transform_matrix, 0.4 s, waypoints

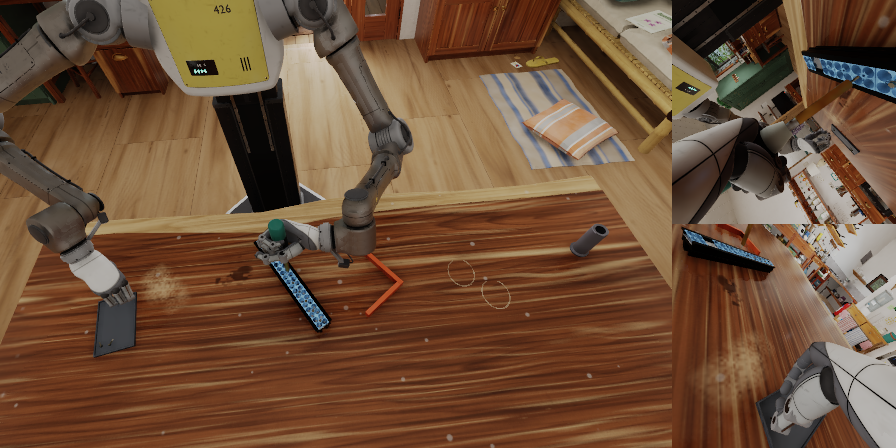R 543 -318 43, 5 -14 -99, 72 69 -6, 0, tips 18 40 122, 19 62 124, 7 47 80, -11 43 72. L 573 53 193, 55 -83 -3, 84 55 3, 0, tips 22 -64 116, 21 -41 73, 6 -40 73, -10 -37 66. Base. Camera 954 203 869, -56 4 -83, 11 99 -2
right matrix: -0.691 0.721 0.049 0.543 0.710 0.690 -0.141 -0.318 -0.136 -0.062 -0.989 0.043; gripper: 0.000; thumb: 0.018 0.040 0.122; index: 0.019 0.062 0.124; middle: 0.007 0.047 0.080; ring: -0.011 0.043 0.072
left matrix: 0.010 0.835 0.550 0.573 0.046 0.549 -0.835 0.053 -0.999 0.034 -0.033 0.193; gripper: 0.000; thumb: 0.022 -0.064 0.116; index: 0.021 -0.041 0.073; middle: 0.006 -0.040 0.073; ring: -0.010 -0.037 0.066
base: 0.000 0.000 0.000

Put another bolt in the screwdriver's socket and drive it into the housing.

right matrix: -0.614 0.783 -0.099 0.556 0.787 0.617 0.007 -0.350 0.066 -0.073 -0.995 0.035; middle: 0.007 0.046 0.079
left matrix: 0.006 0.835 0.550 0.573 0.052 0.549 -0.834 0.053 -0.999 0.034 -0.040 0.193; thumb: 0.024 -0.071 0.111; index: 0.022 -0.047 0.062; middle: 0.005 -0.050 0.065; ring: -0.011 -0.045 0.058
